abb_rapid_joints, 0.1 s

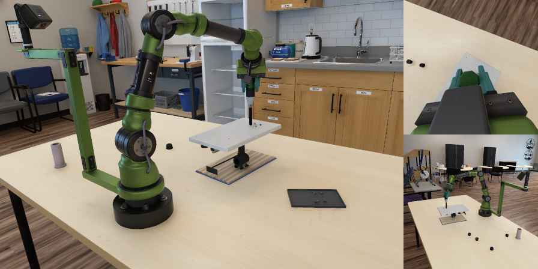R joints 12 14 -7 91 20 66 -89, 499 -49 1042, 50 35 -79, 58 -81 1, 36. Camera -481 -666 1258, 71 63 -32, 65 -76 -6
MoveAbsJ [11.7,14.3,-7.3,91.2,20.2,66.1,-89.0], vmax, fine, tool0;
g_MoveTo 36.0;

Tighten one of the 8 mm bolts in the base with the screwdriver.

MoveAbsJ [11.9,14.5,-7.2,91.9,20.9,65.3,-89.6], vmax, fine, tool0;
g_MoveTo 26.0;
